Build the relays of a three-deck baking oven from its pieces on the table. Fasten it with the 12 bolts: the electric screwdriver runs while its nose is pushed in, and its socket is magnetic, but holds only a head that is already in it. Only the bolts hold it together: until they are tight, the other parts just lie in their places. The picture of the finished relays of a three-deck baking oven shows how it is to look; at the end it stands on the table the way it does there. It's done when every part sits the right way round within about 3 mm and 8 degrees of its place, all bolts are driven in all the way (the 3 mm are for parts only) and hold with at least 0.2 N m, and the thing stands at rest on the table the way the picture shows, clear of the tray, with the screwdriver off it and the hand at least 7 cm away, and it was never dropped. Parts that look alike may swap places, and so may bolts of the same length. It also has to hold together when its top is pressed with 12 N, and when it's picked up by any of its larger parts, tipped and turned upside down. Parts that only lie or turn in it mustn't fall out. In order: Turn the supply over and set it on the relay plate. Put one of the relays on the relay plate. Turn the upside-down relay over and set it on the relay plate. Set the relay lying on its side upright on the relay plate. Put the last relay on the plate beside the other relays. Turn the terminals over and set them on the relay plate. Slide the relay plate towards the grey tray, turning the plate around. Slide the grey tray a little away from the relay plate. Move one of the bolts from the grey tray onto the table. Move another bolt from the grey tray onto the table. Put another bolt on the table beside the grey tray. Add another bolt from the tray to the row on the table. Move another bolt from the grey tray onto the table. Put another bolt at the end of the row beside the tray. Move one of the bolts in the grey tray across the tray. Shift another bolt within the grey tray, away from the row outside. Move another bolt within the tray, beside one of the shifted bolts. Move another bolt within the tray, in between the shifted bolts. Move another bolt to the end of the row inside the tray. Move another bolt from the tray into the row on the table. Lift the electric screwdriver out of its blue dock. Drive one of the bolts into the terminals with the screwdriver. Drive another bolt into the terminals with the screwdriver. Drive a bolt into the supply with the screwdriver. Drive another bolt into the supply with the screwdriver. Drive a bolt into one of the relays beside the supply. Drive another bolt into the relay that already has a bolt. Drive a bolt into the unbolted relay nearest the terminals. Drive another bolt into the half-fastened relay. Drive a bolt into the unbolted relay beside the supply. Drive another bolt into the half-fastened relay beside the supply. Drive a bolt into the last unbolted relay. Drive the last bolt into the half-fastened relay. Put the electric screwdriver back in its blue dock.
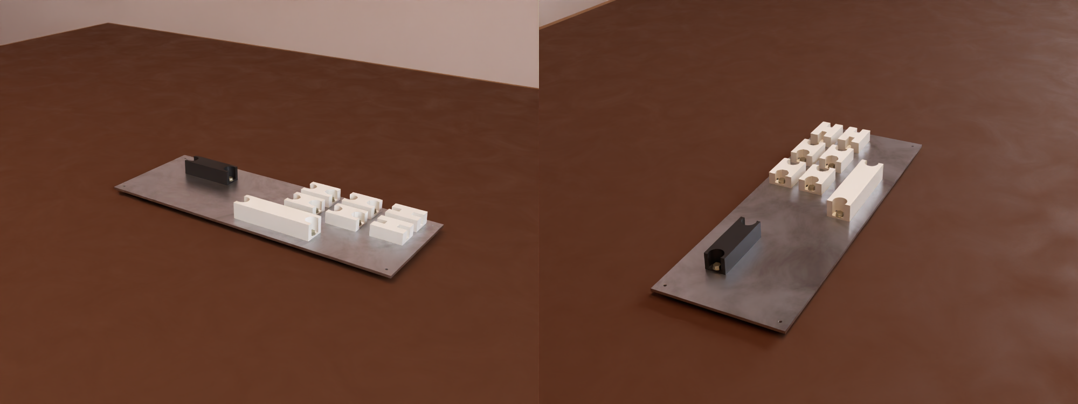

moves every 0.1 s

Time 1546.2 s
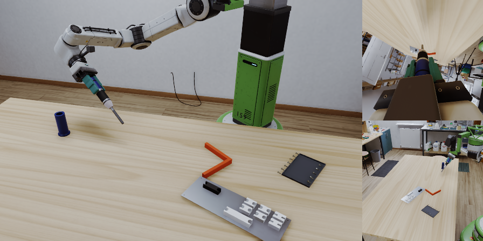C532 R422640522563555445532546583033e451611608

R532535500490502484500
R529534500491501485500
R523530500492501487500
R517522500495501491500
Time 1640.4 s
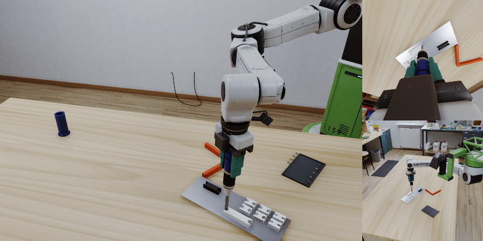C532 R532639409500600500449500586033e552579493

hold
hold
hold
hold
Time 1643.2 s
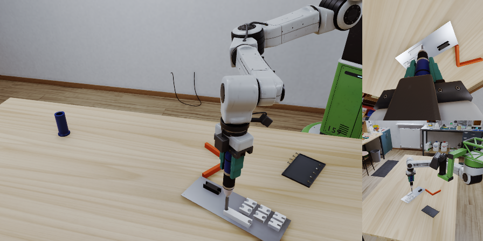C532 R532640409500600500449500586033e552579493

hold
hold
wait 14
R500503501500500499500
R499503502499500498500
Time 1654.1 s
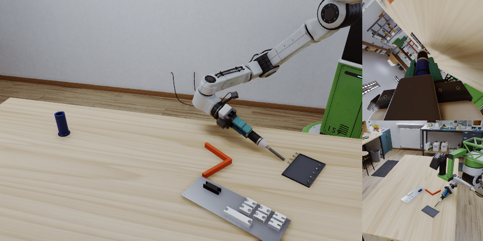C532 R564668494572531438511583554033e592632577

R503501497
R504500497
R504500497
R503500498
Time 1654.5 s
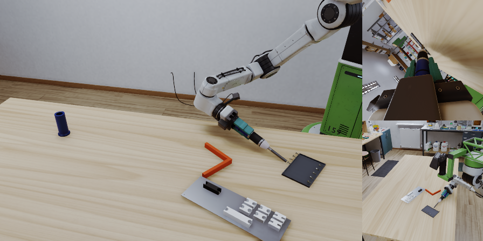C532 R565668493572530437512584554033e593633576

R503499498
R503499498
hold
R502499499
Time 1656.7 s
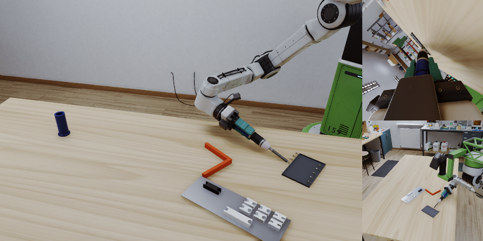C532 R566668493572530437511584553033e594633577

R494498505498499502500
R495498504
R496498503
hold
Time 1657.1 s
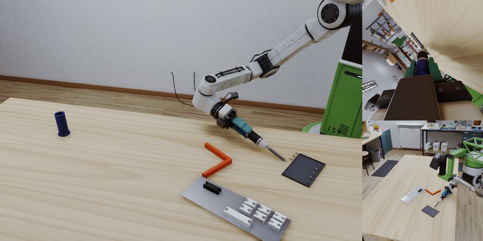C532 R564668494572531438509585552033e593632577

hold
hold
hold
hold
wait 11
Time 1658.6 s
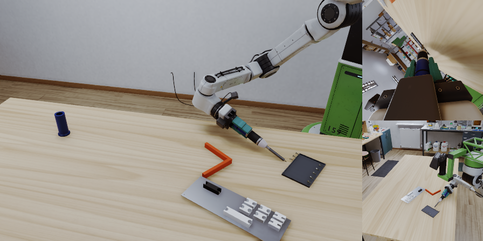C532 R564668494572531438509585552033e592632577

hold
hold
hold
hold
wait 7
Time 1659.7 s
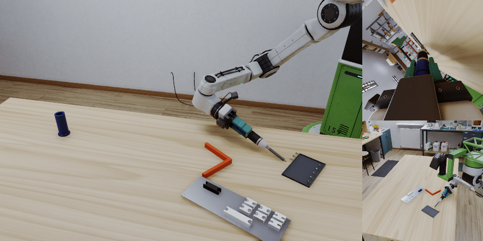C532 R564668494572531438509585552033e592632577

hold
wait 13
R501499499
R503500499
R504500498
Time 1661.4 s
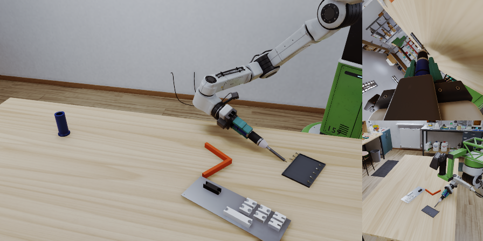C532 R564668494572531438509585552033e593633577

R504500497
R504500497
R503499497
R503499498
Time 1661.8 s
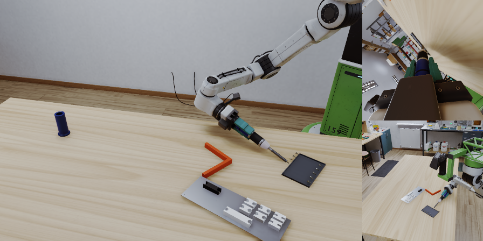C532 R566668493572531437510585552033e594633576

R503499498
hold
R501499499
R502500498
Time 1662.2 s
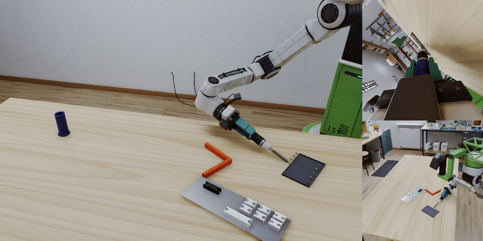C532 R566668492572531438509585552033e594634576

R502500498
hold
R501499499
hold
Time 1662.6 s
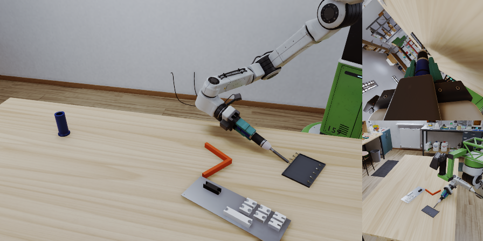C532 R567668492572530438510585552033e594634576

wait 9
R500499500
R499497501
R498495501
R495493500
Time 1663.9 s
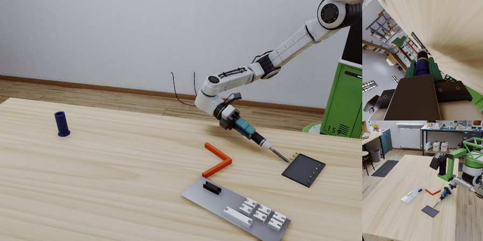C532 R566667492572531438509585552033e594634576

R493492497
R493494495
R493496495
R496498497
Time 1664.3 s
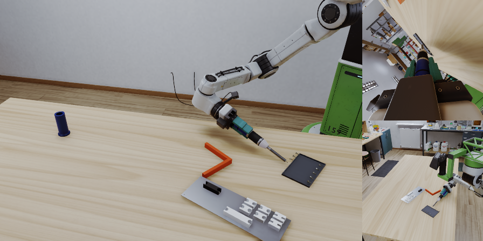C532 R563665490572531438509585553033e591632575

hold
hold
R500499500
hold
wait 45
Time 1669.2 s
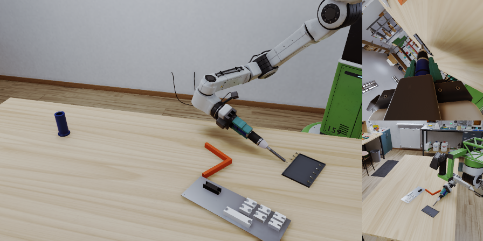C532 R563665490572531438509585552033e591632575

R500497499
R499493497500500500500
R498486491502500503500e492493503
R496480485504500506500
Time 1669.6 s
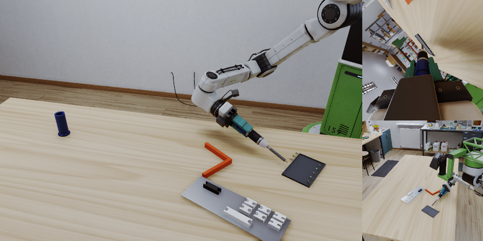C532 R562661488571535438507584555033e589631575

R494473477506499508500
R491468471507499510500
R490467465508499513500
R489469461509499514500
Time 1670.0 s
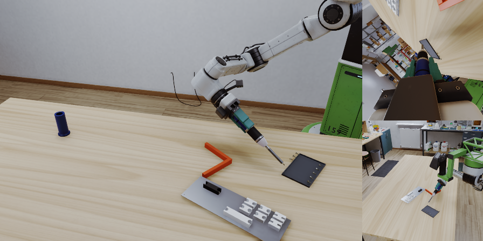C532 R558649475564553445492576564033e579624573

R490472458509499514500
R490475457509499514500e460468472
R490477454510499514500
R490478452510499515500
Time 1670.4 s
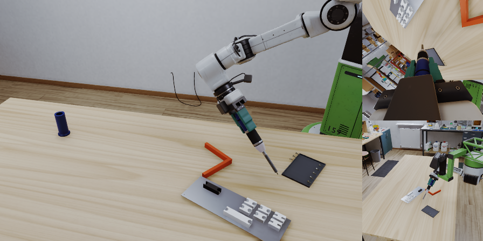C532 R554639456552573456476562575033e561611561

R492480450510499515500
R493482450510499515500
R493485450511498515500
R493487450511498515500
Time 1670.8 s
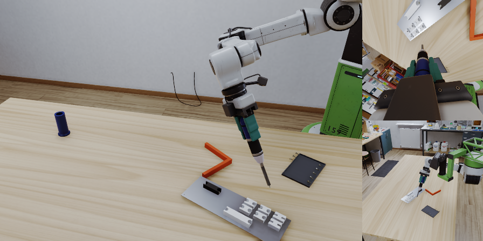C532 R551632435535589471462542582033e549596539

R493488449511498515500e489461434
R494490449511498515500
R494492449511498515500
R495496451511498514500
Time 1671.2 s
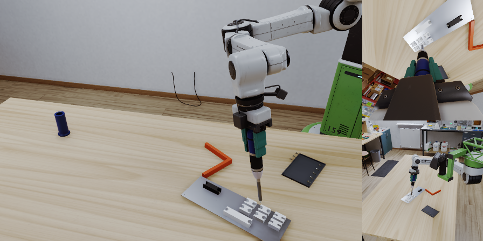C532 R549629413516598487452519586033e547581510

R495500456510499513500
R496503464508499511500
R496507474506499508500e518490461
R497509483504499505500
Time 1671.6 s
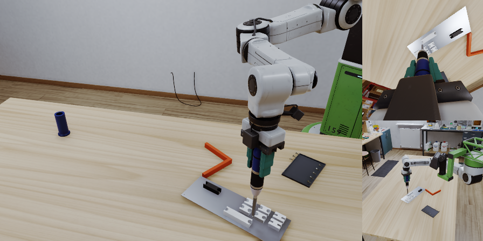C532 R548631399503600499449503586033e555574487

R498509492502500503500
R499508499
R499505501
R499503501
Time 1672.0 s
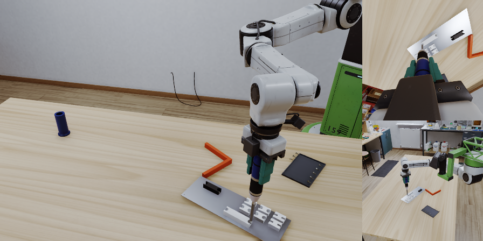C532 R548634398501600500449501586033e557575484

hold
R500499501
hold
R500499500
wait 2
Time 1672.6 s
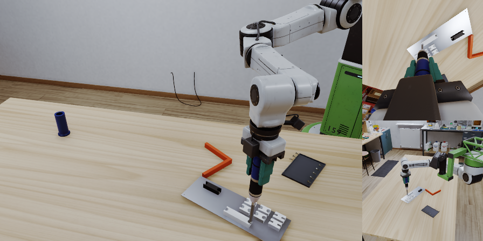C532 R548635398501600500449501586033e557576484

hold
hold
hold
hold
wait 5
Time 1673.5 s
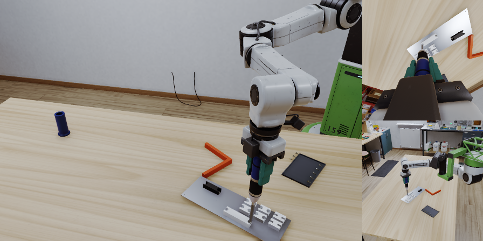C532 R548635398501600500449501586033e557576484

hold
hold
hold
hold
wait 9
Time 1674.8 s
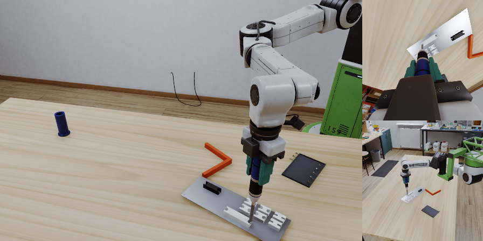C532 R548635398501600500449501586033e557576484

hold
hold
hold
hold
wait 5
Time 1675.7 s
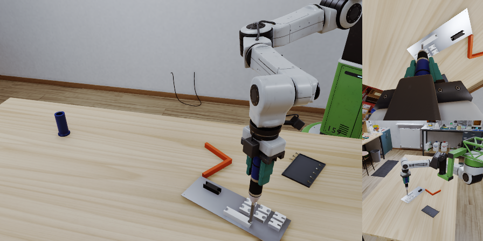C532 R548635398501600500449501586033e557576484

hold
hold
hold
hold
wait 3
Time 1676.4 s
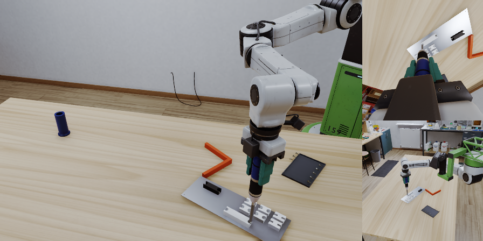C532 R548635398501600500449501586033e557576484

hold
hold
hold
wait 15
R500499501
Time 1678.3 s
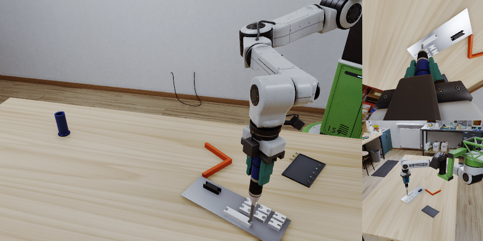C532 R548635398501600500449501586033e557576484

R499500501
R499501501
R499502500
R500503500
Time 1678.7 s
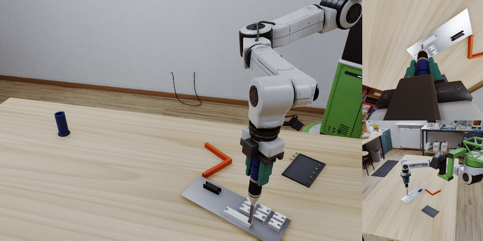C532 R547636398501600500449501586033e557576484

R501503500
R501502500
R501502501
R501503501
